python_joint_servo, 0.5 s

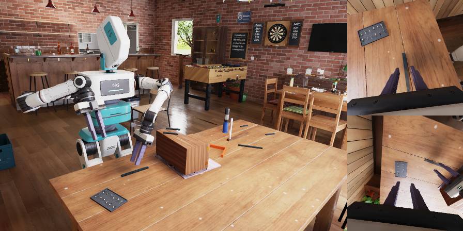R joints 82 61 -61 108 -102 92 -144, 530 -297 1030, 42 6 -90, -14 99 0, 36. L joints 96 1 -120 66 -55 48 137, 510 -94 828, -2 -37 -93, -100 6 0, 40. Torso joints 341. Base. Camera 1509 -729 1457, -71 64 -30, 66 75 4
right.servo_j([1.435, 1.059, -1.072, 1.885, -1.784, 1.603, -2.519])
right.gripper.move(0.036)
left.servo_j([1.671, 0.019, -2.094, 1.156, -0.963, 0.845, 2.391])
left.gripper.move(0.040)
torso.move(0.341)
base.move(0.000, 0.000, 0.000)

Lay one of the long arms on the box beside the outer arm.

left.servo_j([1.585, -0.003, -2.121, 1.104, -0.989, 0.789, 2.360])
